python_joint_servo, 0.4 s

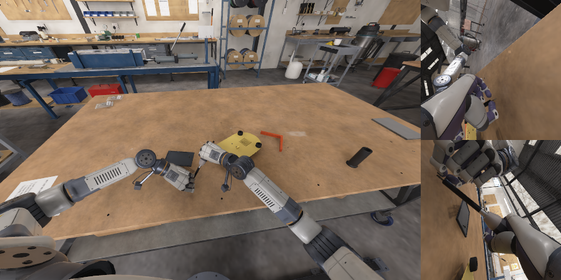R joints 37 13 -54 93 47 -25 -54, 583 141 88, 73 39 -56, -14 89 44, 0, tips 35 64 103, 20 38 68, 5 37 67, -9 33 63, -22 31 61. L joints 24 60 -42 113 102 -56 -107, 439 172 21, 47 -34 -82, 52 85 -5, 3, tips 19 -35 106, 18 -61 107, 6 -44 68, -10 -41 60, -22 -41 54. Torso joints 622. Base. Head 12 42. Camera 132 17 580, 73 15 -67, 20 -98 0
right.servo_j([0.639, 0.228, -0.948, 1.623, 0.819, -0.432, -0.945])
right.gripper.move(0.000)
right.move_thumb(0.035, 0.064, 0.103)
right.move_index(0.020, 0.038, 0.068)
right.move_middle(0.005, 0.037, 0.067)
right.move_ring(-0.009, 0.033, 0.063)
right.move_little(-0.022, 0.031, 0.061)
left.servo_j([0.421, 1.047, -0.731, 1.974, 1.774, -0.969, -1.866])
left.gripper.move(0.003)
left.move_thumb(0.019, -0.035, 0.106)
left.move_index(0.018, -0.061, 0.107)
left.move_middle(0.006, -0.044, 0.068)
left.move_ring(-0.010, -0.041, 0.060)
left.move_little(-0.022, -0.041, 0.054)
torso.move(0.622)
base.move(0.000, 0.000, 0.000)
head.move(0.206, 0.731)

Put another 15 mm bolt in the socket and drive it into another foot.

right.servo_j([0.663, 0.236, -0.946, 1.618, 0.842, -0.442, -0.943])
right.move_thumb(0.035, 0.066, 0.102)
right.move_index(0.022, 0.046, 0.057)
right.move_middle(0.005, 0.046, 0.058)
right.move_ring(-0.010, 0.043, 0.052)
right.move_little(-0.022, 0.039, 0.048)
left.servo_j([0.475, 1.081, -0.718, 2.028, 1.800, -0.993, -1.796])
left.move_thumb(0.018, -0.034, 0.106)
left.move_index(0.018, -0.061, 0.108)
left.move_middle(0.006, -0.043, 0.073)
left.move_ring(-0.010, -0.040, 0.065)
left.move_little(-0.022, -0.040, 0.058)
torso.move(0.623)
head.move(0.205, 0.731)
